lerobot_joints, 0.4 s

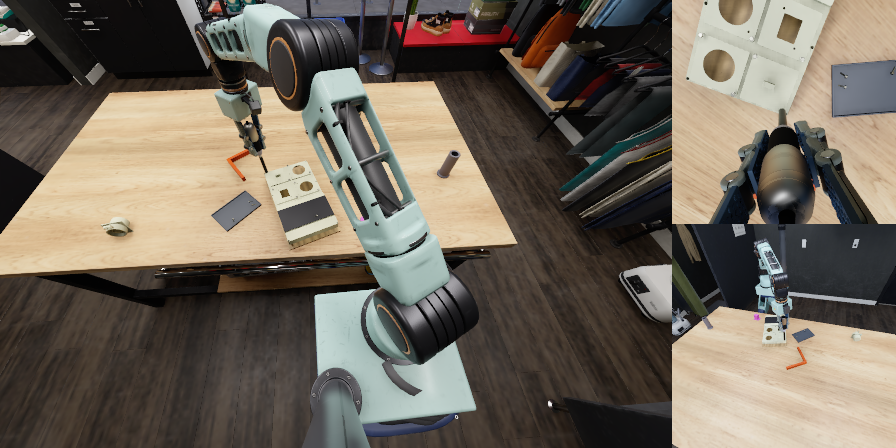R joints -24 52 14 56 -10 73 -18, 585 330 930, -1 2 -100, -81 59 2, 30. Torso joints 308. Base. Camera -14 128 1427, 50 -5 -87, -9 -100 0
{"j1.pos": -23.7, "j2.pos": 51.7, "j3.pos": 14.0, "j4.pos": 56.4, "j5.pos": -10.4, "j6.pos": 72.8, "j7.pos": -18.4, "grip.pos": 22, "t1.pos": 307.9, "forward.pos": 0.0, "left.pos": 0.0, "turn_left.pos": 0.0}

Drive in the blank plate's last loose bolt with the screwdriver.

{"j1.pos": -23.7, "j2.pos": 52.0, "j3.pos": 13.9, "j4.pos": 56.5, "j5.pos": -10.6, "j6.pos": 72.5, "j7.pos": -18.4, "grip.pos": 14, "t1.pos": 307.8, "forward.pos": 0.0, "left.pos": 0.1, "turn_left.pos": 0.0}
